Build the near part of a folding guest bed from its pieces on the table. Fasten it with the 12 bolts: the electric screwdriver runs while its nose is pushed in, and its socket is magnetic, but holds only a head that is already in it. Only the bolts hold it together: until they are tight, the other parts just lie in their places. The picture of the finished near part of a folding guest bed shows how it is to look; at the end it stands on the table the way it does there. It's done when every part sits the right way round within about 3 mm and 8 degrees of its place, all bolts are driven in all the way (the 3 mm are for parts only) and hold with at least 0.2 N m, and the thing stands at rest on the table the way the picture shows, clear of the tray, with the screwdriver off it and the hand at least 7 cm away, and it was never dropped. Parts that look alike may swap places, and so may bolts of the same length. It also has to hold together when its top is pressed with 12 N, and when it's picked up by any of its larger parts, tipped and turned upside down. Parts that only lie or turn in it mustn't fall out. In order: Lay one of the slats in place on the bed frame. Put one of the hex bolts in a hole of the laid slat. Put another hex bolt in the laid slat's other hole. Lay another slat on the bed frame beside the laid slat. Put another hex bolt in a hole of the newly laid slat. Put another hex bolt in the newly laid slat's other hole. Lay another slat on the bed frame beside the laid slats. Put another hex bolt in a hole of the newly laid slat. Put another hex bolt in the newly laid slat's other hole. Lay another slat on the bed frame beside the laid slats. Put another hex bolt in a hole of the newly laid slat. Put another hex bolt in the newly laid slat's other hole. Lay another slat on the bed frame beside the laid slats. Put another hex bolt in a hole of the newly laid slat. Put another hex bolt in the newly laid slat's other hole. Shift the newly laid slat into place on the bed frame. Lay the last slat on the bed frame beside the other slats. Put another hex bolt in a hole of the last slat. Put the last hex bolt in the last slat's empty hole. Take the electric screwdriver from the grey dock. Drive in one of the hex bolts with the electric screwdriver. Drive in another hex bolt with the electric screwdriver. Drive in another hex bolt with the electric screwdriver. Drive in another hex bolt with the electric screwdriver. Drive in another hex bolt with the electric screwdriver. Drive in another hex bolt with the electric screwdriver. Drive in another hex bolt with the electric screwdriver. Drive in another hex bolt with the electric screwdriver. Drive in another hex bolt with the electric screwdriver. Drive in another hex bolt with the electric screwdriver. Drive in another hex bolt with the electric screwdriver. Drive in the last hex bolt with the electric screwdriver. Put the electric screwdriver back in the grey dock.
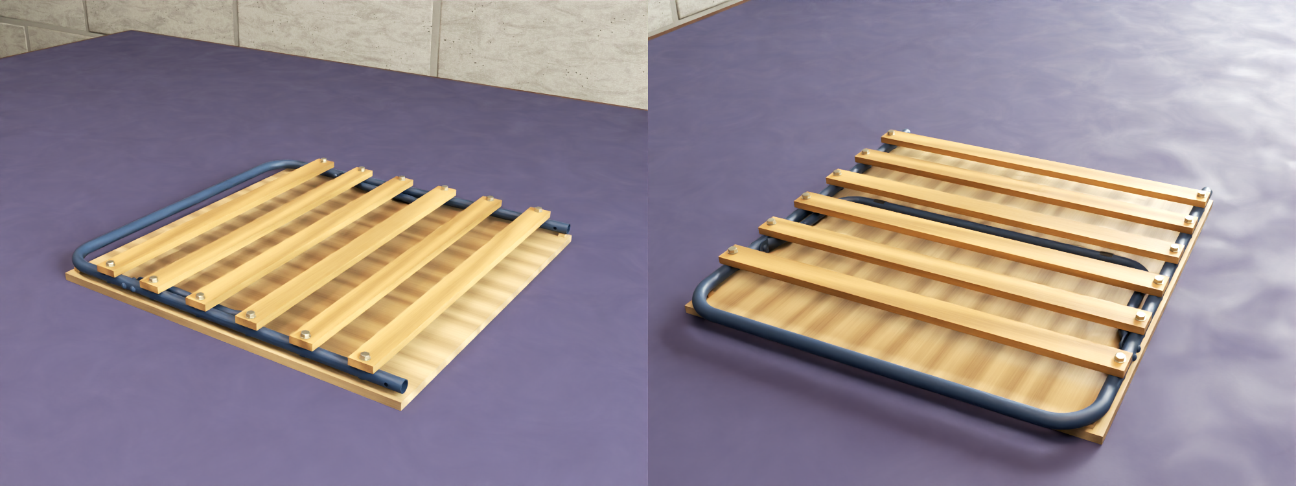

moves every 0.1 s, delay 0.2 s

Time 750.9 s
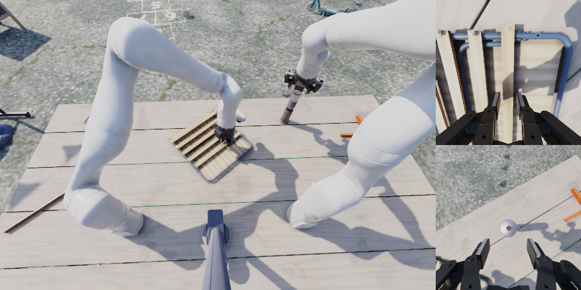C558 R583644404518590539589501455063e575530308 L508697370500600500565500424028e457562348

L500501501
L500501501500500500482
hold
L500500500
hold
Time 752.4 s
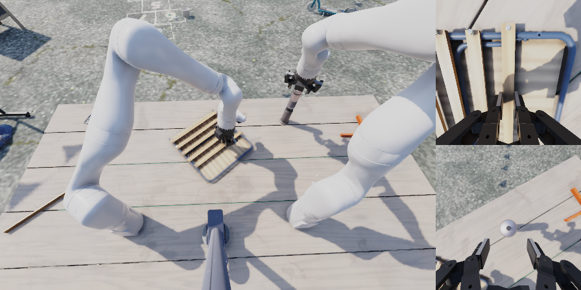C558 R583644404518590539589501455063e575530308 L508698370500600500565500424017e458562349

L500497500
L500494500
L501491501
L500491501
L499493499
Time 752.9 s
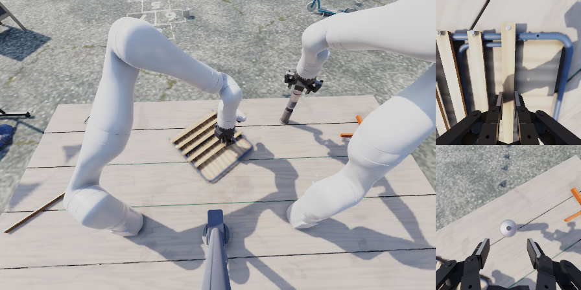C558 R583644404518590539589501455063e575530309 L508696370500600500565500424017e457561348

L497497498
L496500497
L496500498500499500500
hold
L499500499
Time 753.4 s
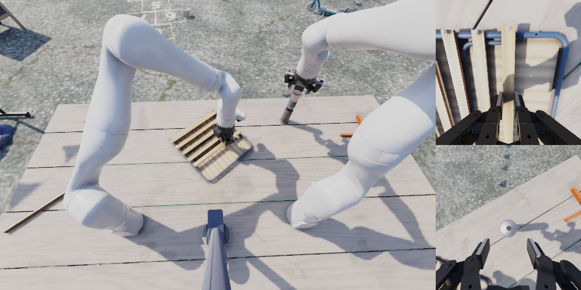C558 R583644404518590539589501455063e575530308 L507694369500600500566500425017e455560347

hold
hold
hold
hold
hold
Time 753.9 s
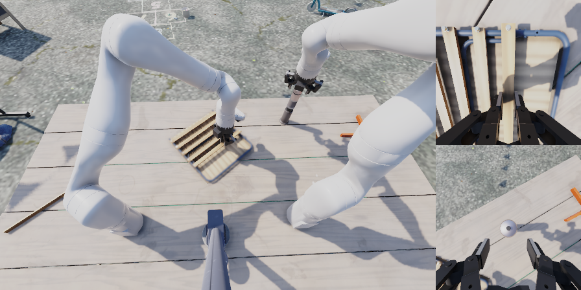C558 R583644404518590539589501455063e575530308 L507694369500600500566500425017e455560347

hold
hold
hold
hold
hold
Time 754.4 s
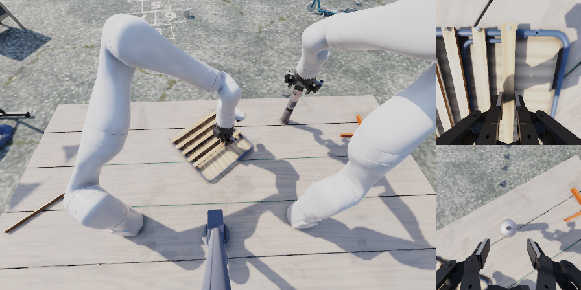C558 R583644404518590539589501455063e575530308 L507694369500600500566500425017e455560347

hold
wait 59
L500502500
L499504500
L499506500
L500505500
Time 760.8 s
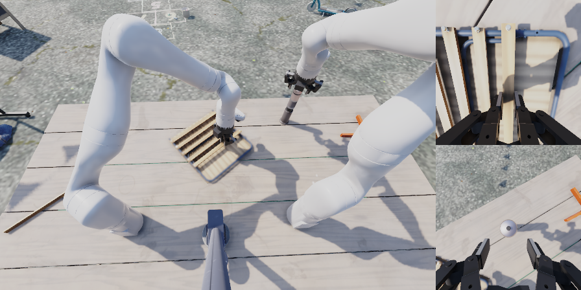C558 R583644404518590539589501455063e575530309 L507694369500600500566500425017e456560347

L500505500
L500505500
L500504500
L500502500
L500501500
